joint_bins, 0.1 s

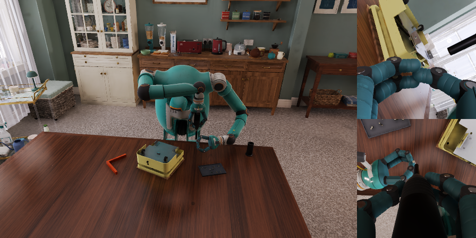R joints 103 16 -69 101 -86 94 11, 298 113 242, 1 -1 -100, 9 -100 1, 23, tips 0 -21 145, 12 19 146, -12 19 146. L joints -9 40 -17 114 -53 45 -134, 296 115 94, 35 -94 -3, -51 -21 84, 0, tips 0 4 128, 12 -3 130, -12 -3 130. Torso joints 480. Base. Camera 1553 109 922, -89 -8 -46, -9 100 1

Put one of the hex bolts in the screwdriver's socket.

127 129 128 129 128 128 128 16 128 128 128 128 128 128 128 128 128 129 127 126 128 127 126 129 0 128 128 128 128 128 128 128 128 128 128 128 128 128
